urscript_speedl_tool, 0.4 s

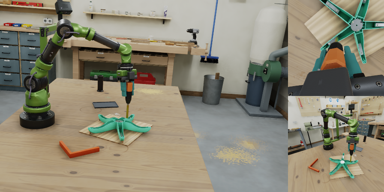R -52 451 1458, 11 98 -14, -78 0 -63, 36. Camera 626, 2 30 95, 100 -7 0

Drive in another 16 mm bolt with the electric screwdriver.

speedl(in_tool([-0.003, -0.001, 0.000, 0.00, 0.00, 0.00]), a=5)
rq_move(185)
